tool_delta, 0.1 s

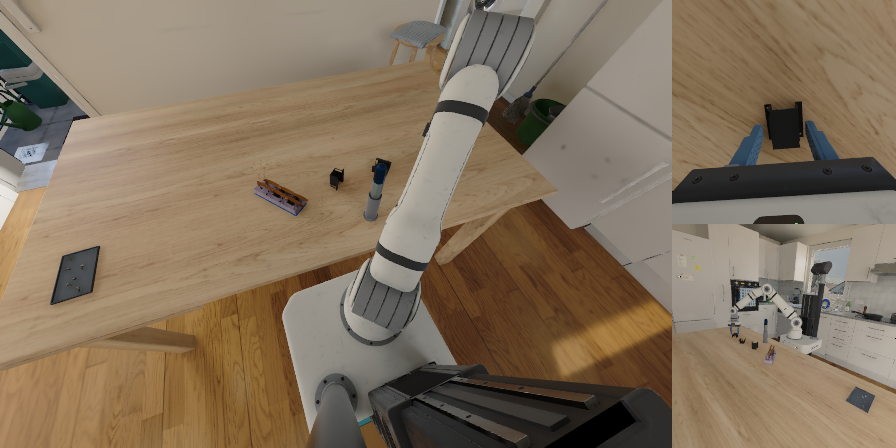R 340 599 651, 1 100 -1, -46 0 -89, 56. Base. Camera 1397, 0 86 51, 100 0 0

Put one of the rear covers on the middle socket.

R500501512501499500500 B500500500
